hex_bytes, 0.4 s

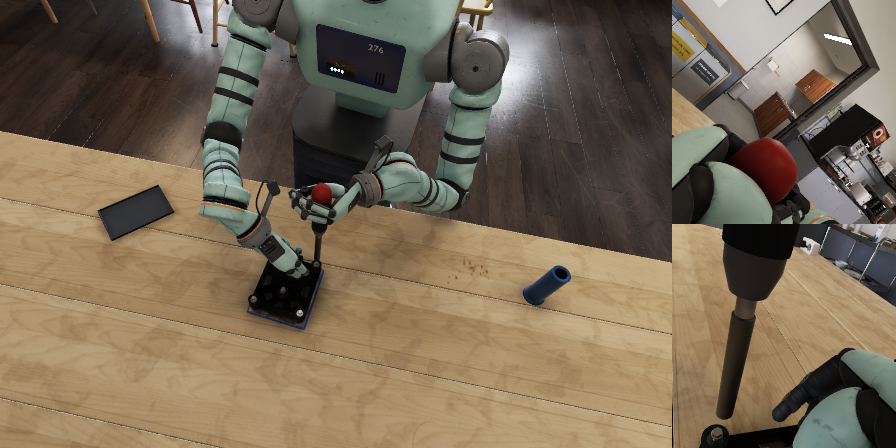R -22 697 354, 36 90 25, 56 1 -83, 15, tips 13 20 105, 13 58 106, 6 37 62. L -31 510 383, -98 -14 12, 13 -6 99, 0, tips 12 -38 101, 18 -38 103, 4 -37 101. Base. Camera 1554, 6 84 54, 100 -7 0

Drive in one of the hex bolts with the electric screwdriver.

8458049CE800800800D118008008008008008008008008007A282B801800800800FFF800800800800800800800800800800800800
